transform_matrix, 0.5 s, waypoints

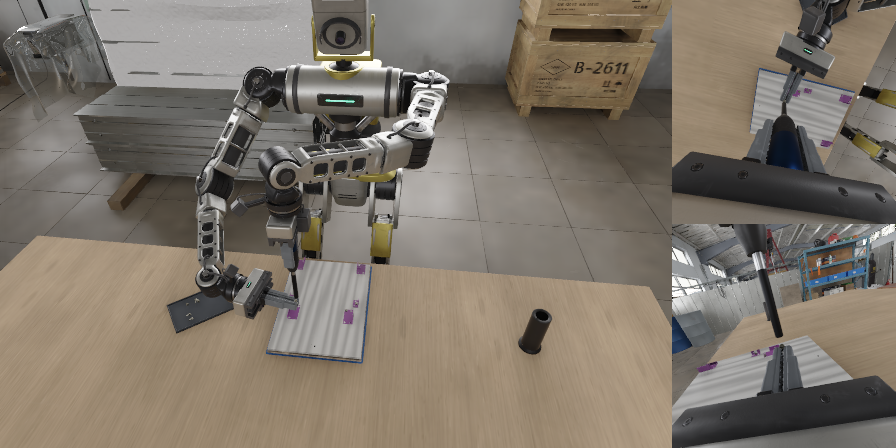R 526 -51 833, 14 99 -5, 99 -14 0, 2. L 527 -39 985, 0 0 -100, -100 -4 0, 31. Base. Camera 1140 176 1590, -76 -15 -63, -17 99 -3
right matrix: 0.004 0.990 0.138 0.526 0.048 -0.138 0.989 -0.051 0.999 0.003 -0.048 0.833; gripper: 0.002
left matrix: 0.039 -0.999 0.003 0.527 -0.999 -0.039 0.003 -0.039 -0.002 -0.003 -1.000 0.985; gripper: 0.031
base: 0.000 0.000 0.000

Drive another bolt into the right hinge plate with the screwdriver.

right matrix: 0.025 0.991 0.135 0.525 0.173 -0.137 0.975 -0.052 0.985 -0.001 -0.174 0.834; gripper: 0.004
left matrix: 0.038 -0.999 0.003 0.526 -0.999 -0.038 0.002 -0.039 -0.002 -0.003 -1.000 0.986; gripper: 0.000
